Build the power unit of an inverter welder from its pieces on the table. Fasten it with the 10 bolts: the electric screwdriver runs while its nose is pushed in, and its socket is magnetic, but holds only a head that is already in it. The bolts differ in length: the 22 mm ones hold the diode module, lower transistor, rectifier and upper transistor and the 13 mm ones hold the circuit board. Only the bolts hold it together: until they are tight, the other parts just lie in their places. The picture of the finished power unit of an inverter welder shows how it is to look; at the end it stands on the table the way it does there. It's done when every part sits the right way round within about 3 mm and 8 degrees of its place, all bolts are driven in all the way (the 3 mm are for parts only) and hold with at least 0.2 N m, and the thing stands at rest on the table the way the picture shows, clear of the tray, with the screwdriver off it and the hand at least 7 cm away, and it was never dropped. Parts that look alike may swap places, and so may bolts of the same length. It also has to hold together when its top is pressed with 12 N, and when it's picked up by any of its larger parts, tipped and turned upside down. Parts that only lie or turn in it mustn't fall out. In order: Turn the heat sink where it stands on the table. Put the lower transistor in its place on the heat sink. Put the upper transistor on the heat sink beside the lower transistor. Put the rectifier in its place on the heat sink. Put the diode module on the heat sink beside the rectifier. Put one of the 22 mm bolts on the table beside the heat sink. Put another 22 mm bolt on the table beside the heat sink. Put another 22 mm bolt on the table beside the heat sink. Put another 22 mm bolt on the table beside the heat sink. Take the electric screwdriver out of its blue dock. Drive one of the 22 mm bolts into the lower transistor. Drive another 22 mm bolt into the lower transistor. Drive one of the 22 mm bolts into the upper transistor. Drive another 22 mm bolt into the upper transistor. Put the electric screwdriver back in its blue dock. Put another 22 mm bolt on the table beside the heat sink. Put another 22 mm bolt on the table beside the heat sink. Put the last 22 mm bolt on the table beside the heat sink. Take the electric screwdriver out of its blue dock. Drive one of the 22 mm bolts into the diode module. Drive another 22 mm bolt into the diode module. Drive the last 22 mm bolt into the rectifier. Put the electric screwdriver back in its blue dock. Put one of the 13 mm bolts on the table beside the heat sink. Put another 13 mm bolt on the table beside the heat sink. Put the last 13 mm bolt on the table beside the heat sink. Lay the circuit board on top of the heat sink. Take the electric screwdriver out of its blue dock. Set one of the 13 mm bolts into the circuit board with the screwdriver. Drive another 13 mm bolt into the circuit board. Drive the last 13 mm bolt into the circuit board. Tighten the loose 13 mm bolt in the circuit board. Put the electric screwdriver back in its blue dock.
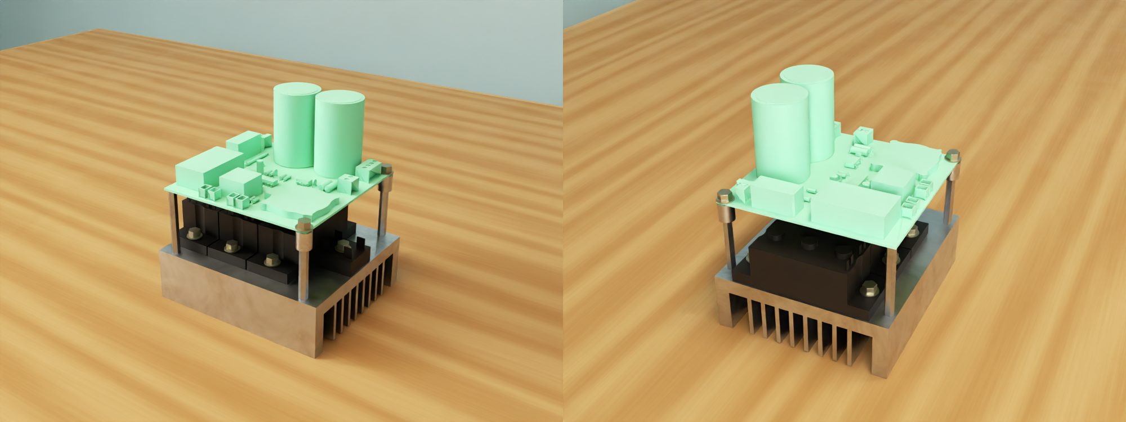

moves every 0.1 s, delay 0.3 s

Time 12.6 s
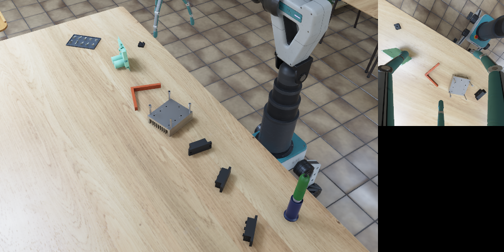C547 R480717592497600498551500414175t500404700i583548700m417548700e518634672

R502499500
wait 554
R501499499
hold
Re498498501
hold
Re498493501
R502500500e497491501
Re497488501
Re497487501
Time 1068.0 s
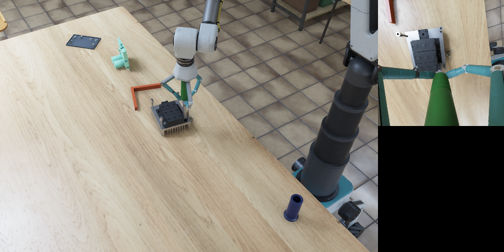C547 R498761519498600498596501472021t500482665i515508665m486507665e537659597

Rt500517490
hold
R504502499500501499500
hold
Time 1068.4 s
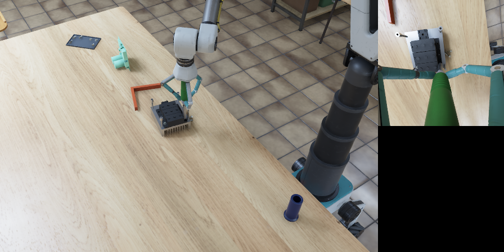C547 R498761519499600498596501471021t500482665i515508665m486507665e537659597

R504503499i478487483
R501498500500500500500i475492483m511485490
Rt500519489i475490482
hold
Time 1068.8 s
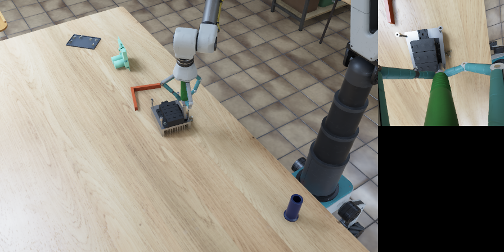C547 R497761519499600498596500471022t500481665i518503665m490511665e537659597

hold
hold
Ri477489482
hold
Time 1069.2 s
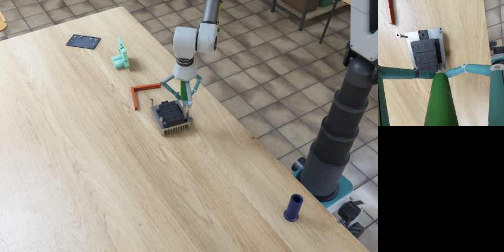C547 R497761519499600498596501471022t500481665i516506665m487509665e537659597

Rm514486490
hold
hold
Ri477489482
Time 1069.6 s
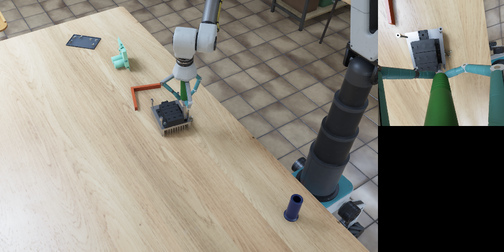C547 R497761519499600498596500471022t500482665i515506665m486509665e537659597

hold
Ri477490482m514485489
hold
hold
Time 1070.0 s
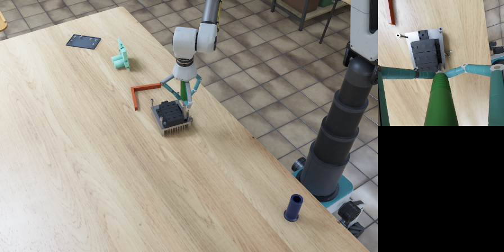C547 R497761519499600498596500471022t500481665i515506665m486509665e537659597

hold
hold
hold
hold
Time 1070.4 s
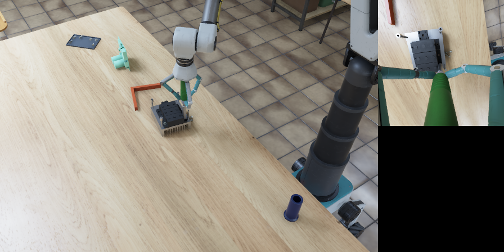C547 R497761519499600498596500471022t500482665i515507665m486509665e537659597

hold
Rt500519488m515485489
hold
Rt500519489i477490483
hold
hold
Rm515484489
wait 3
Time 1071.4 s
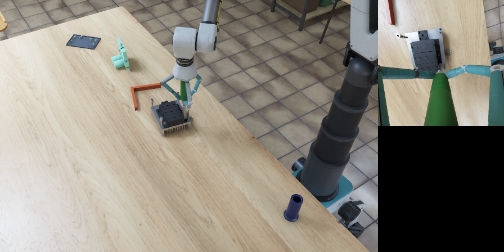C547 R497761519499600498596500471022t500482665i514507665m485509665e537659596

hold
Ri478490483
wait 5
Ri478491483
Rm515484488
hold
hold
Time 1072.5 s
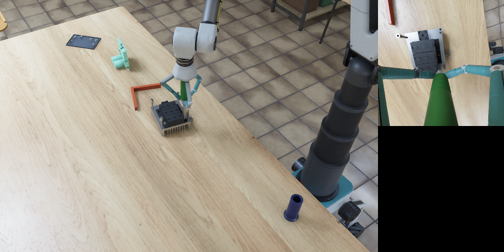C547 R497761519499600498596500471022t500481665i514507665m485508665e537659596

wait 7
Ri478491484
hold
hold
hold
hold
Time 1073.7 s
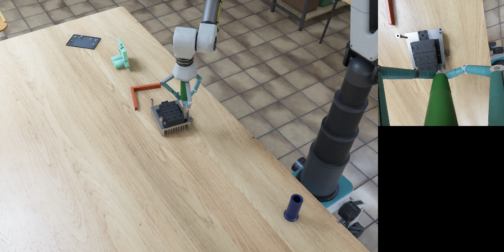C547 R497761519499600499596500471022t500482665i514507665m485508665e537659596

Rm516483488
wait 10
Rm516483487
Ri479491484
hold
hold
hold
hold
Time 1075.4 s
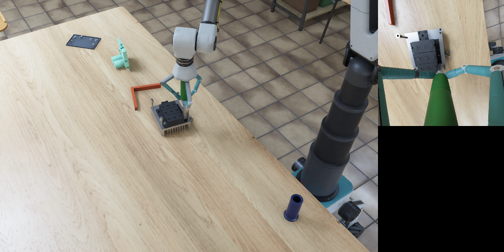C547 R497761519499600499596500471022t500481665i514508665m485508665e537659596

hold
hold
hold
hold
hold
Ri479491485
hold
hold
Rm517483487
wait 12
Ri480491485
hold
Rm517483486
hold
hold
hold
hold
hold
hold
hold
hold
hold
Ri480491486
hold
hold
hold
R502499498
R502498498
R502496498t500518489
R502492498
R502486498
R501477498
R502469499499500501500
R506467503498498503500t500519489i482490486
R511467508498496506500m519484486
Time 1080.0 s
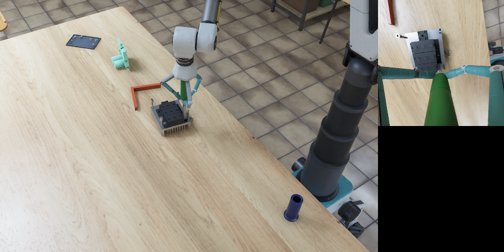C547 R498760519499600499596500471022t500481665i513508665m484507666e537658597

R519471517497492511500t500518489i483489486
R527477526496489515500
R533489532495486518500m520485486
R537500534495485521500
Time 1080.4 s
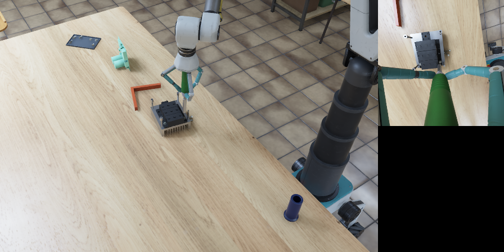C547 R498750520496600497596503473022t500481665i512508665m483507665e539655601

R537513530495485523500
R535521525496485524500i483489486
R533528519496486525500
R531533514496487526500
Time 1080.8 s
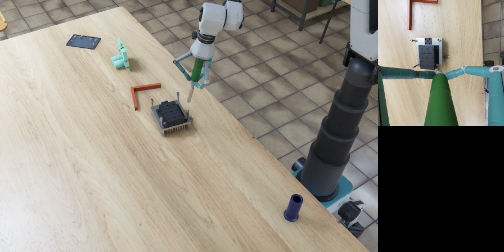C547 R506745529477597490597521486022t500481665i512508665m483507665e549649618

R530536511496488527500i483488486
R530536511496488528500m520486485
R531537510496488530500
R531538510497489532500i484488487e501546485
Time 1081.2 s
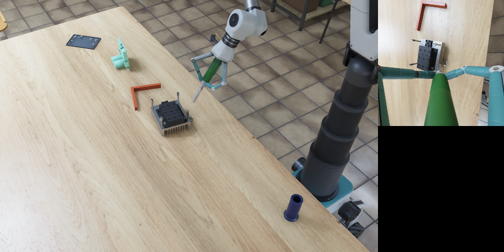C547 R514753536453586482588548499022t500481665i512508665m483507665e559649627

R529538507497490531500t500519489
R525537505497491529500
R519533503498493525500
R514528502498496520500m520486486
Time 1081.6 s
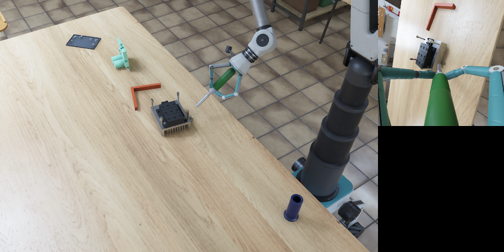C547 R522765539430566472567574507021t500481665i512508665m483507665e560660625

R509520501499498513500i484487487
R505513500499499508500
R502507500
hold
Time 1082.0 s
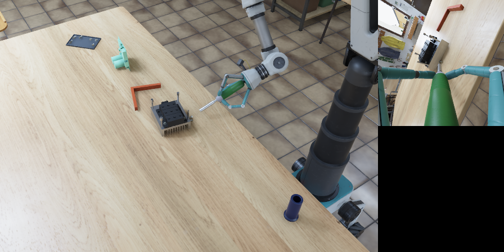C547 R527775540416541464540591509021t500482665i512508665m484507665e562679617

Rm520487486
hold
Ri484487487
Rt500519488
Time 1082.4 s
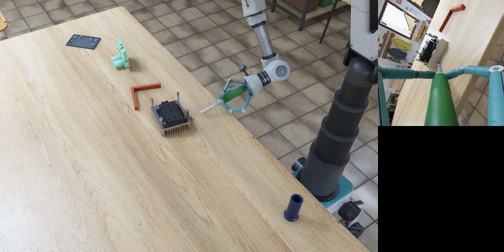C547 R528778540414534463533594509021t500482665i512508665m484507665e563685614

hold
Rm520487485
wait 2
Ri484487487
Rm521487485
Ri485487487
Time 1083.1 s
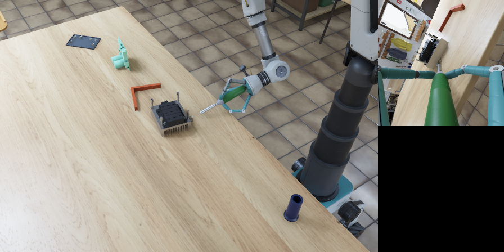C547 R528778540414534463534594509021t500482665i513508665m484507665e563685614

hold
hold
hold
hold
hold
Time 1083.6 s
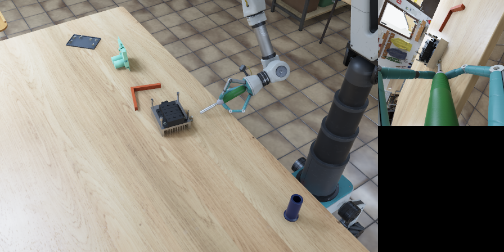C547 R528778540414534463534594509021t500482665i513508665m485508665e563685614

hold
hold
hold
hold
hold
hold
hold
hold
Ri484487488
hold
hold
Ri485487488
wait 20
Ri485487489
hold
hold
Rt500519489
hold
hold
hold
hold
hold
Rm521487484
hold
Rt500519488
Ri485487489
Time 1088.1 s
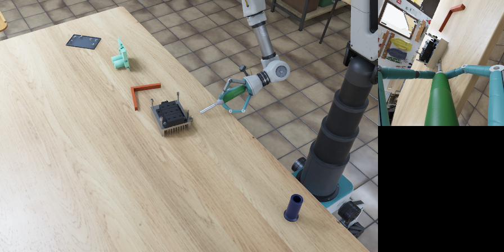C547 R528778540414534463534594509021t500482665i514507665m485508665e563685614

hold
hold
hold
hold
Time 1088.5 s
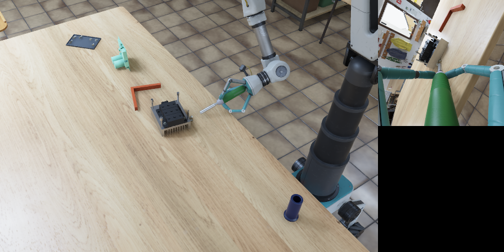C547 R528778540414534463534594509021t500482665i514507665m485508665e563685614

Rm520486484
hold
Rt500519489
hold
hold
hold
hold
hold
hold
hold
Ri485488490
hold
hold
hold
hold
hold
hold
hold
hold
Rm521485484
hold
hold
hold
hold
hold
hold
hold
hold
hold
hold
Ri485489490
hold
hold
hold
Rm521485483
hold
hold
hold
hold
hold
hold
hold
hold
Ri486489491
hold
hold
hold
hold
hold
hold
hold
hold
hold
Rt500519488
Rm521484483
hold
Rt500519489
hold
hold
hold
hold
hold
hold
hold
hold
Ri486490492
hold
hold
hold
hold
hold
hold
Rm521484482
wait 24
Rt500519488i487491492
hold
R499500500500499500500m521483482
R495502501500498501500
R490505502499496501500
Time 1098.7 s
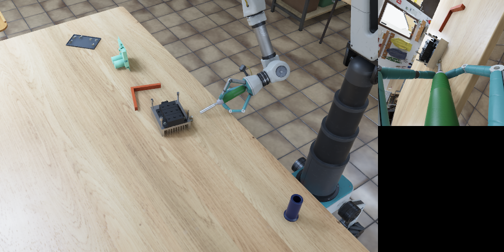C547 R528778540414534463534594509021t500482665i514507665m485508665e563685614

R486507502499494502500
R485506501
R487504499500496501500
R491502498
